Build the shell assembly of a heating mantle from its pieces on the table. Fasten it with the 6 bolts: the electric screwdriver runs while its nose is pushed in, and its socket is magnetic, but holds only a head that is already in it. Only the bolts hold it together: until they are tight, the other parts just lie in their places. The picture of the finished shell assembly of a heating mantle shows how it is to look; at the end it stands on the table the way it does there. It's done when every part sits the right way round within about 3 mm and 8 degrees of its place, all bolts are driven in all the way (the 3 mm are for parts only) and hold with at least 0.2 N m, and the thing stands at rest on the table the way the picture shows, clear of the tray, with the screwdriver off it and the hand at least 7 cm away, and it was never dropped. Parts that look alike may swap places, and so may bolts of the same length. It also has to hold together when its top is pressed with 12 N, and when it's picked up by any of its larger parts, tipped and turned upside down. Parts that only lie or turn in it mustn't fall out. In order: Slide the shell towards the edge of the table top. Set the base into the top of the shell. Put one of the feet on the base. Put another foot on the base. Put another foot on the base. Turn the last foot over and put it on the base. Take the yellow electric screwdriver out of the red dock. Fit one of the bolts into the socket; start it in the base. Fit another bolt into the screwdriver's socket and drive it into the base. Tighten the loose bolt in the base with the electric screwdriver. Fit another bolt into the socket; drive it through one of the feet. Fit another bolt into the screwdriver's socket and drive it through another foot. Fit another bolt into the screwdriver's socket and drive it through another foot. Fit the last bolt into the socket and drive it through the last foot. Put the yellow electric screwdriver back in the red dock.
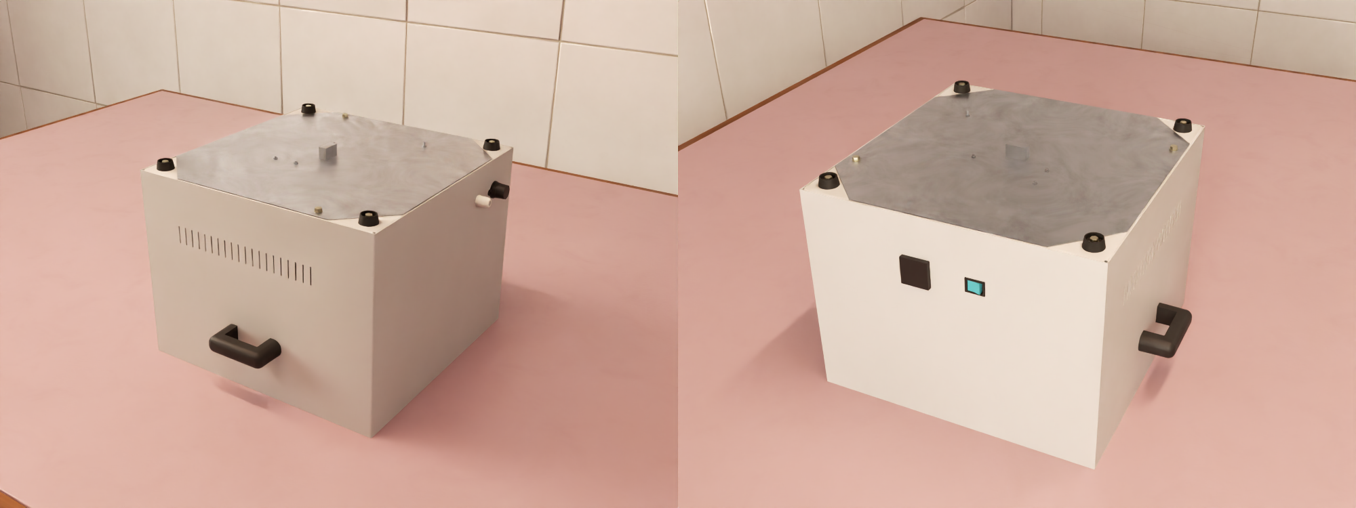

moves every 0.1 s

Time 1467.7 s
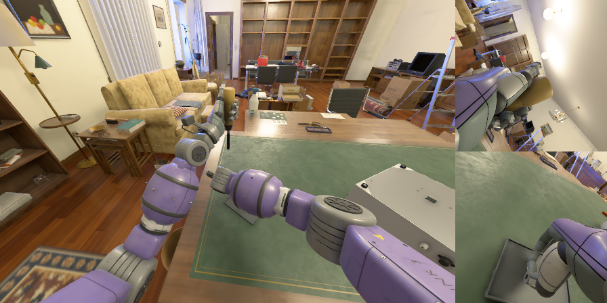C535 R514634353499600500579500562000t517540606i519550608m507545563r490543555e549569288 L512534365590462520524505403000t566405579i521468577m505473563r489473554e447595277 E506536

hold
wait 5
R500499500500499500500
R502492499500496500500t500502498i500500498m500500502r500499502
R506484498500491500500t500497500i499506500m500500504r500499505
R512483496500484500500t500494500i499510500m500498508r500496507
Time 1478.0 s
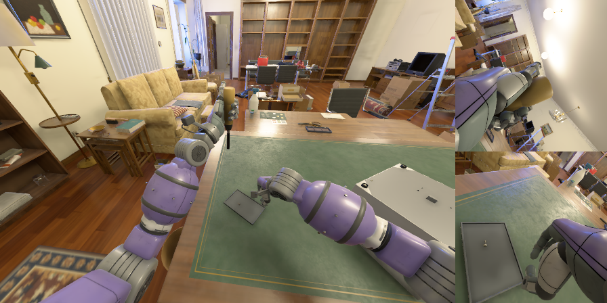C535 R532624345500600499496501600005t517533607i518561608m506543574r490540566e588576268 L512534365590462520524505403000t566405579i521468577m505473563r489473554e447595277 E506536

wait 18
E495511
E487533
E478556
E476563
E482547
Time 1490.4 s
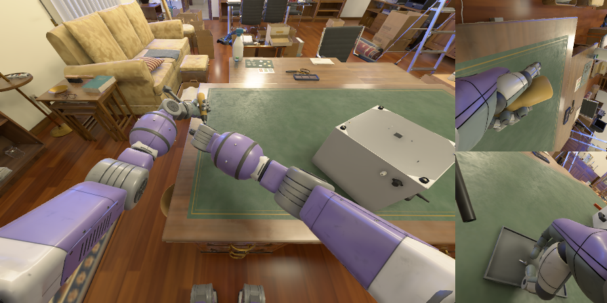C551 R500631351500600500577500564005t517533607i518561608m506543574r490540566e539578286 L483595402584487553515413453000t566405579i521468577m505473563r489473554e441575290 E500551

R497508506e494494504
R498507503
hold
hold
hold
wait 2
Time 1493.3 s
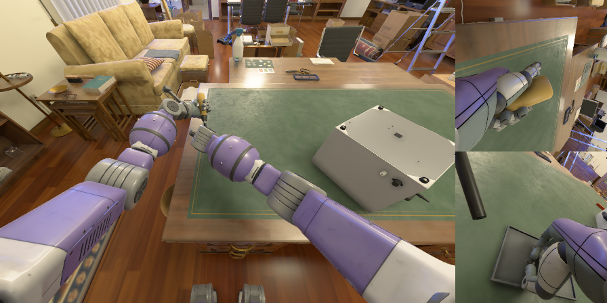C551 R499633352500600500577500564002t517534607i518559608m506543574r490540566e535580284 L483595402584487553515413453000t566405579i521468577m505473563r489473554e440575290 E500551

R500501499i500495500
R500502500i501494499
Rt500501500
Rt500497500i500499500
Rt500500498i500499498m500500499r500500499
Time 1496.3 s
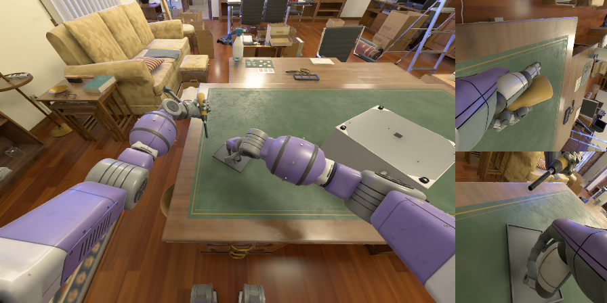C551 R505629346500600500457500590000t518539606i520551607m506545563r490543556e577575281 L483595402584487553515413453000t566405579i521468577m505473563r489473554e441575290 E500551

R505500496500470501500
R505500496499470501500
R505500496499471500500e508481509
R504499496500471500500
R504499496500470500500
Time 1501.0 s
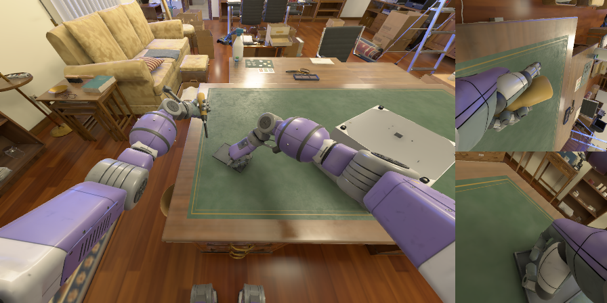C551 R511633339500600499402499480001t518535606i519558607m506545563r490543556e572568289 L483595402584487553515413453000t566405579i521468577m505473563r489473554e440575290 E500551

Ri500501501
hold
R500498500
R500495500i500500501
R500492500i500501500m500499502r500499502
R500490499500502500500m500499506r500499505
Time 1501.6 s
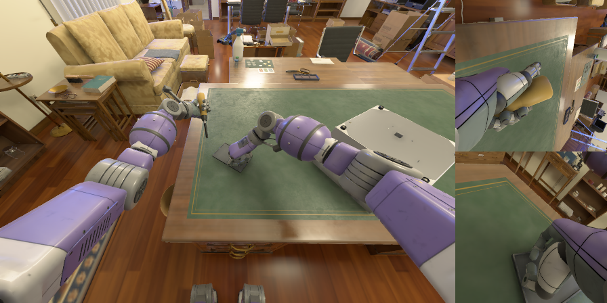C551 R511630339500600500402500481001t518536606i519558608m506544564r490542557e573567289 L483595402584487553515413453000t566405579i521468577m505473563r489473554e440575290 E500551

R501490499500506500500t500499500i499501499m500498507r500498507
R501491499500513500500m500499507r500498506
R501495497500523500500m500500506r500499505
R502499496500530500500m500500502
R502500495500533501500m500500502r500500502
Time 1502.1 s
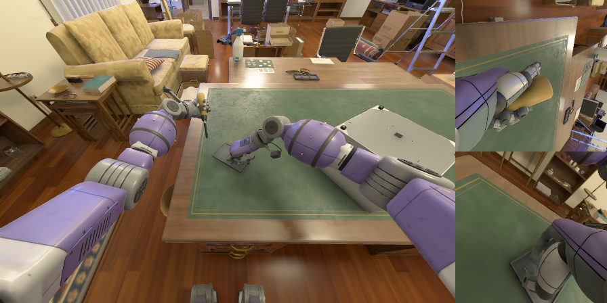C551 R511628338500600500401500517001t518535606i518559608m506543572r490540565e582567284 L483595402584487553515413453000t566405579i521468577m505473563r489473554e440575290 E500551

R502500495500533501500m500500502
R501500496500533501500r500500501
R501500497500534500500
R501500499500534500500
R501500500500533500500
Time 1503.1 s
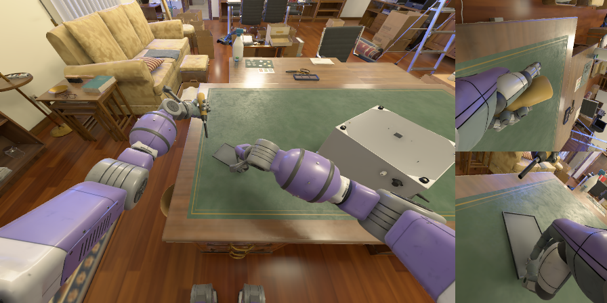C551 R512628337499600500482500598002t518535606i518559608m506543574r490540566e583580272 L483595402584487553515413453000t566405579i521468577m505473563r489473554e441575290 E500551

R501501499499533500500
R505501500498533501500
R512502502496532503500
R521503504494532508500e493506497
R528504507492530511500
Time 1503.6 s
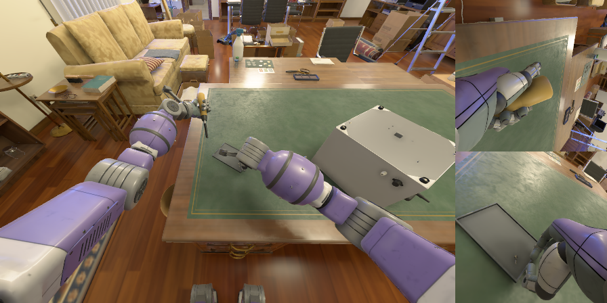C551 R518628338489599496539508592002t518535606i518559608m506543574r490540566e573587270 L483595402584487553515413453000t566405579i521468577m505473563r489473554e441575290 E500551

R531504507492529512500
R530504507492528512500
R525504505493524510500
R519503504495518508500
R510501502498509504500
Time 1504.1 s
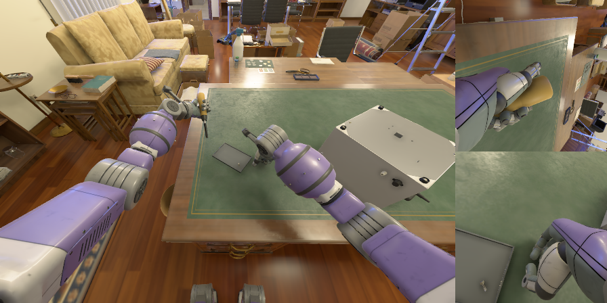C551 R530630341468594493570528566002t518535606i518559608m506543574r490540566e574588268 L483595402584487553515413453000t566405579i521468577m505473563r489473554e440575290 E500551

hold
hold
hold
hold
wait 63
L506504497499499502500
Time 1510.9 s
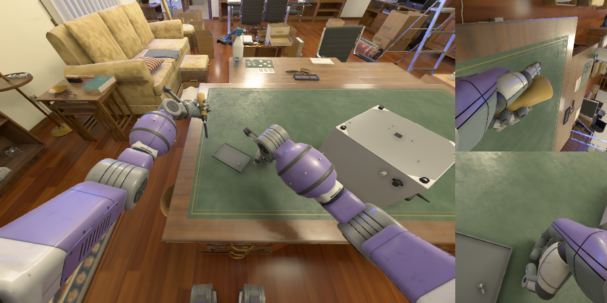C551 R530630341468595493570528566002t518535606i518559608m506543574r490540566e574588268 L483595402584487553516413453000t566405579i521468577m505473563r489473554e441575290 E500551

L516510493498497506500e500507494
L527516488497496510500
L534519485497495512500
L539520483497495513500
L539519483497495513500
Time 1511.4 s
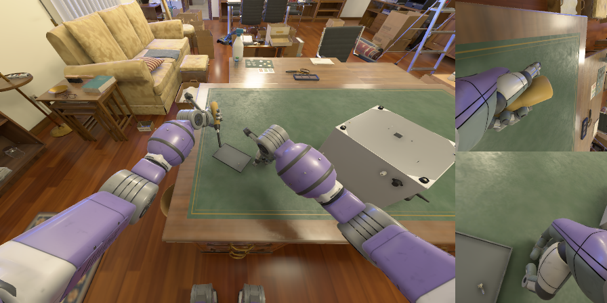C551 R530630341468595493570528566002t518535606i518559608m506543574r490540566e574588268 L499605395580505559535416459000t566405579i521468577m505473563r489473554e445581285 E500551

L536519483497494513500
L532518485497494512500
L527514488498495510500
L523511490498497508500e518501498
L513506494499498505500
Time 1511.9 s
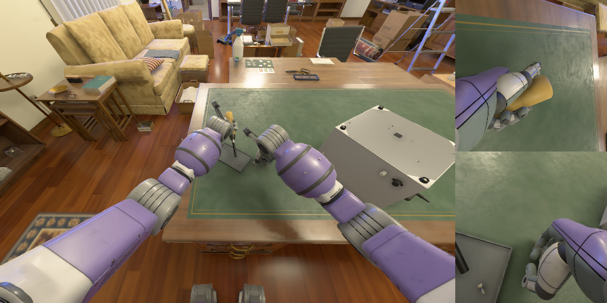C551 R530630341468595493570528566002t518535606i518559608m506543574r490540566e574588268 L513613388573520565552422465000t566405579i521468577m505473563r489473554e457584281 E500551

L506502498499499502500
hold
hold
hold
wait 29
L500500499
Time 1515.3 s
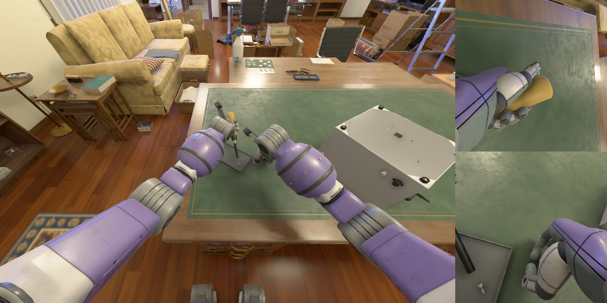C551 R530630341468595493570528566002t518535606i518559608m506543574r490540566e574588268 L514614388573521565553423465000t566405579i521468577m505473563r489473554e459584282 E500551

L500502497
L501505496
L502505495500500501500
L503505496
L502505497
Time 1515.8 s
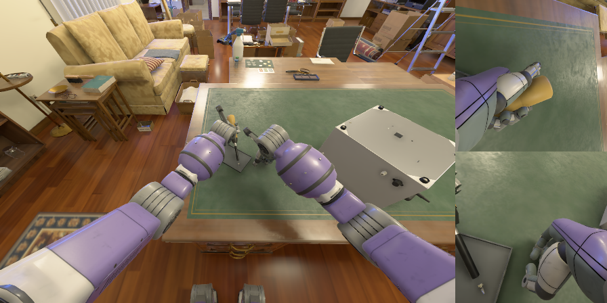C551 R530630341468595493570528566002t518535606i518559608m506543574r490540566e574588268 L515616386573521566554423465000t566405579i521468577m505473563r489473554e459586280 E500551

L501504499
L500503500
L500502500
L500501499
hold
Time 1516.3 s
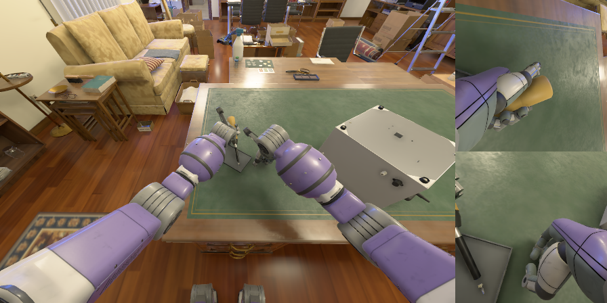C551 R530630341468595493570528566002t518535606i518559608m506543574r490540566e574588268 L515618386573521565554423465000t566405579i521468577m505473563r489473554e459586280 E500551

L500500498
L500500497
hold
L500500498
hold
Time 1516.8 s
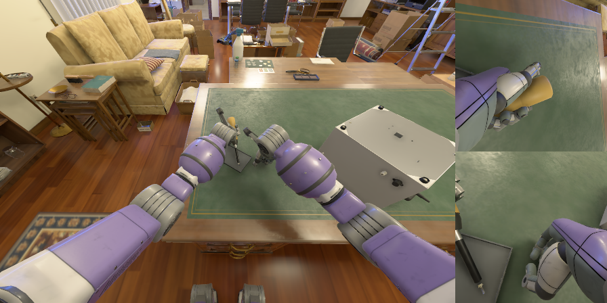C551 R530630341468595493570528566002t518535606i518559608m506543574r490540566e574588268 L515618384573521565554423466000t566405579i521468577m505473563r489473554e459587279 E500551

hold
hold
hold
Le537506482
hold
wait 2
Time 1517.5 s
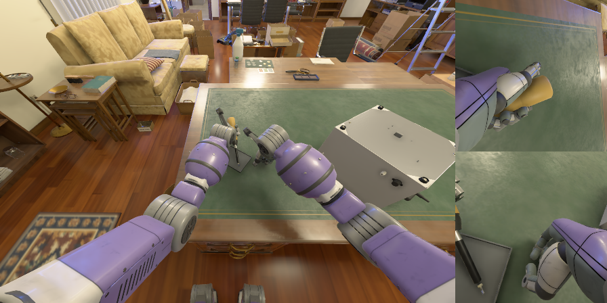C551 R530630341468595493570528566002t518535606i518559608m506543574r490540566e574588268 L515618385573521565553423465000t566405579i521468577m505473563r489473554e468588275 E500551

hold
hold
hold
hold
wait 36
L501499499e497501500
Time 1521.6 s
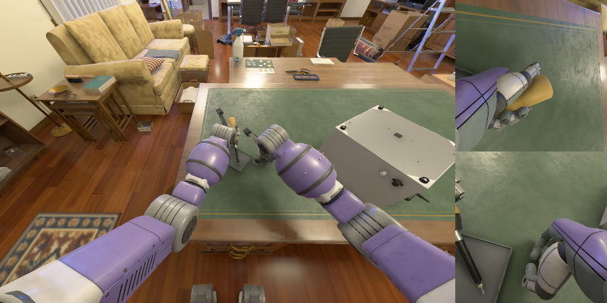C551 R530630341468595493570528566002t518535606i518559608m506543574r490540566e574588268 L515618384573521565554423466000t566405579i521468577m505473563r489473554e468588274 E500551

L501499498
Le493502500
L500500496
L500500494e493503497
L501500493
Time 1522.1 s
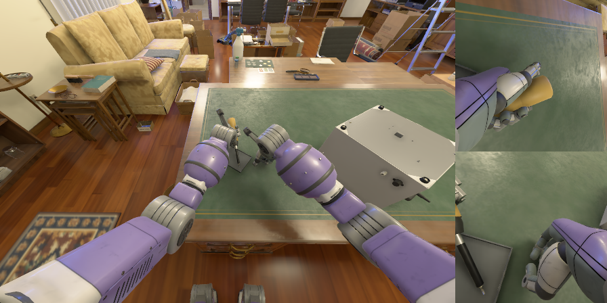C551 R530630341468595494570528566002t518535606i518559608m506543574r490540566e574588268 L515618383573521565554423466000t566405579i521468577m505473563r489473554e466589274 E500551

L501500494e493502498
L501500495
L501500496e492502499
L501500495
L500499495e492502499
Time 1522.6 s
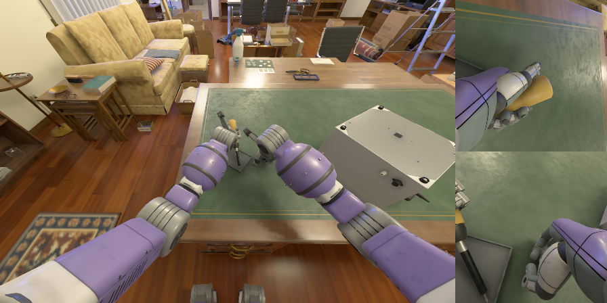C551 R530630341468595493570528566002t518535606i518559608m506543574r490540566e574588268 L516618380572521565554423466000t566405579i521468577m505473563r489473554e463591273 E500551

L500500496
L500499497e492501500
L501500496
L500499497e492500501
L501500497
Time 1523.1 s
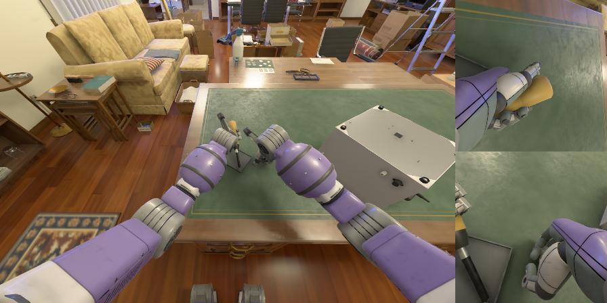C551 R530630341468595493570528566002t518535606i518559608m506543574r490540566e574588268 L516618378573521565554423466000t566405579i521468577m505473563r489473554e459591273 E500551

Le493499502
L500500498
hold
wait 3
L500500500
hold
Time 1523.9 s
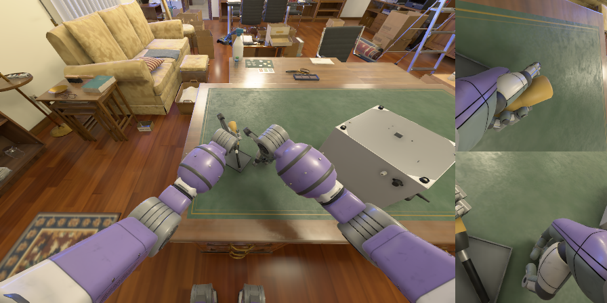C551 R530630341468595493570528566002t518535606i518559608m506543574r490540566e574588268 L516618377573521565554423466000t566405579i521468577m505473563r489473554e457591273 E500551

hold
hold
hold
hold
hold
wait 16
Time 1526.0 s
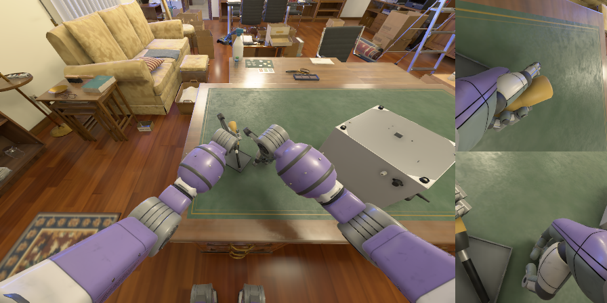C551 R530630341468595493570528566002t518535606i518559608m506543574r490540566e574588268 L516618377573521565554423466000t566405579i521468577m505473563r489473554e457591273 E500551

hold
hold
hold
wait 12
L501498500501502496500
L500498501501503492500
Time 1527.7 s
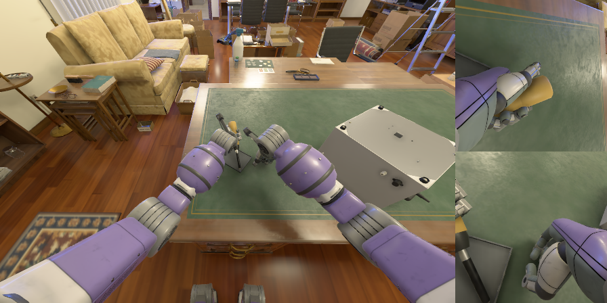C551 R530630341468595493570528566002t518535606i518559608m506543574r490540566e574588268 L516617377574518564550421464000t566405579i521468577m505473563r489473554e457591273 E500551

L501498499501503494500
L501499497
L502498498501503496500
L501498501501504492500
L500500500500503494500
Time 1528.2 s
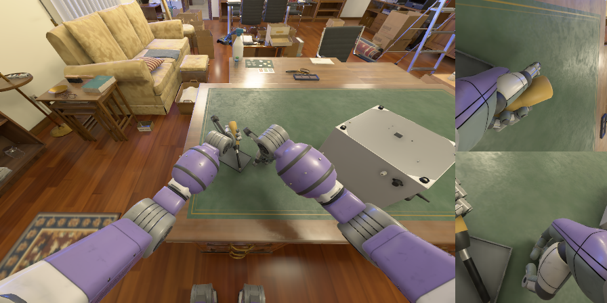C551 R530630341468595493570528566002t518535606i518559608m506543574r490540566e574588268 L517616377579509560539417461000t566405579i521468577m505473563r489473554e454592273 E500551

L499499498500501497500e494499501
L501498498501502496500
L501498500501504493500
L500500500500503494500
L499500498
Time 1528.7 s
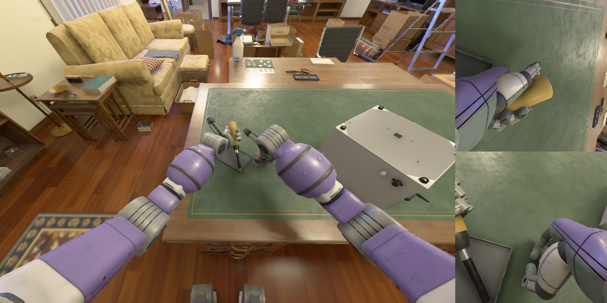C551 R530630341468595493570528566002t518535606i518559608m506543574r490540566e574588268 L517616377582501557530414459000t566405579i521468577m505473563r489473554e451592273 E500551

hold
hold
hold
hold
hold
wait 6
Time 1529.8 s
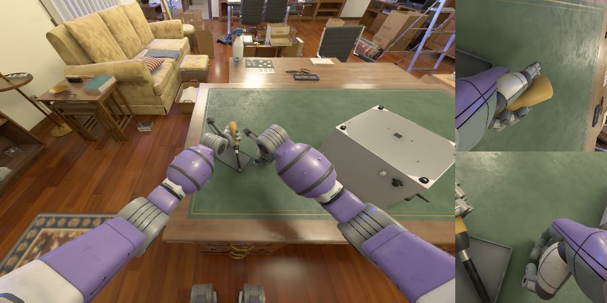C551 R530630341468595493570528566002t518535606i518559608m506543574r490540566e574588268 L517616376582501557530414459000t566405579i521468577m505473563r489473554e450592273 E500551

hold
hold
hold
hold
hold
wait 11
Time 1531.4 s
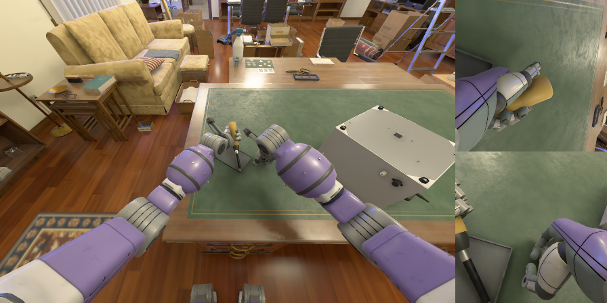C551 R530630341468595493570528566002t518535606i518559608m506543574r490540566e574588268 L517616376582501557530414459000t566405579i521468577m505473563r489473554e450592273 E500551

hold
hold
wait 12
L500500499500501498500
L500498499501503493500
L499498499501503493500
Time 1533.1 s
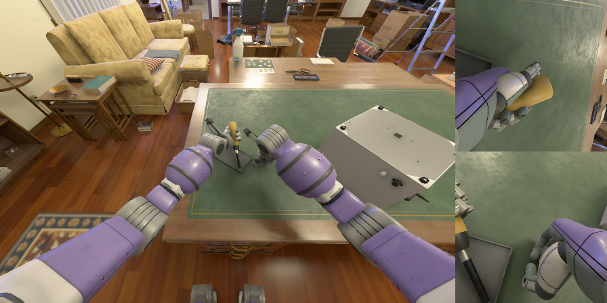C551 R530630341468595493570528566002t518535606i518559608m506543574r490540566e574588268 L517615376583497555525413458000t566405579i521468577m505473563r489473554e449591274 E500551

L499499498
L501499498500502497500
L502498499501504493500
L500498499501503493500
L498500498500501496500
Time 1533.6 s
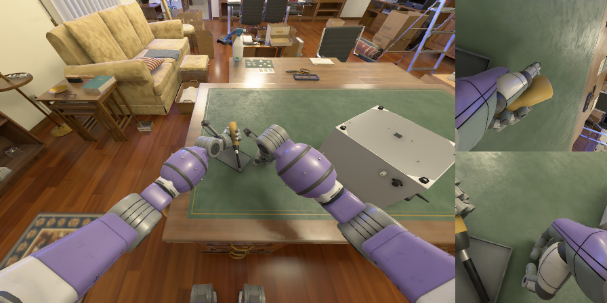C551 R530630341468595493570528566002t518535606i518559608m506543574r490540566e574588267 L517614376585488551514411456000t566405579i521468577m505473563r489473554e445590275 E500551

L500499498500502496500
L501500499500504493500
L499498499501503493500e488492509
L499499498
hold
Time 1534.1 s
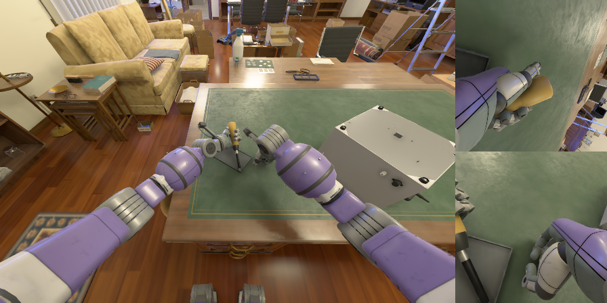C551 R530630341468595493570528566002t518535606i518559608m506543574r490540566e574588267 L517613375586480548504411455000t566405579i521468577m505473563r489473554e441588277 E500551

hold
hold
hold
hold
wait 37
L501502499499499503500
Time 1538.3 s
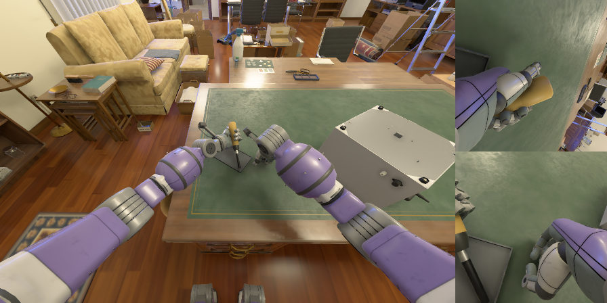C551 R530630341468595493570528566002t518535606i518559608m506543574r490540566e574588267 L517613375586480547504411454000t566405579i521468577m505473563r489473554e441588277 E500551

L500503501498497507500
L499503502498496507500
L499501500
L500501499499498504500
L500503501498497507500
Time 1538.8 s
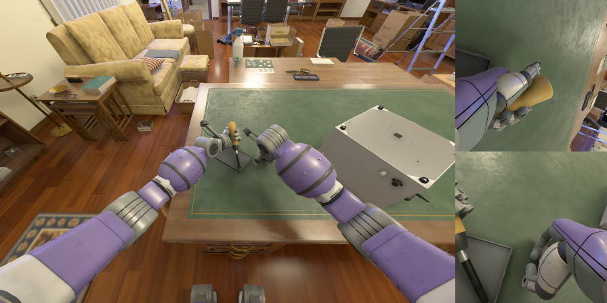C551 R530630341468595493570528566002t518535606i518559608m506543574r490540566e574588268 L517614376585488551514411456000t566405579i521468577m505473563r489473554e444590276 E500551

L500503501498496508500
L499501499
L500501499499498504500
L500503501498497507500
L500503502498496508500
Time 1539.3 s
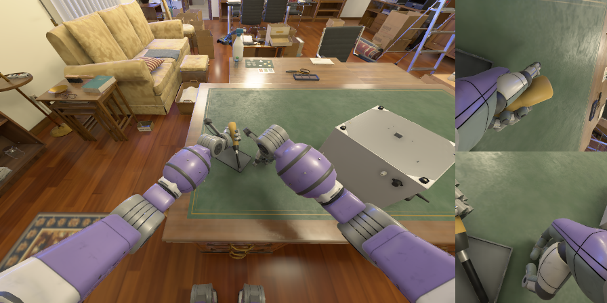C551 R530630341468595493570528566002t518535606i518559608m506543574r490540566e574588267 L517616376583498555525412459000t566405579i521468577m505473562r489473554e448591274 E500551

L500501500
L500499498
hold
hold
R500500499
hold
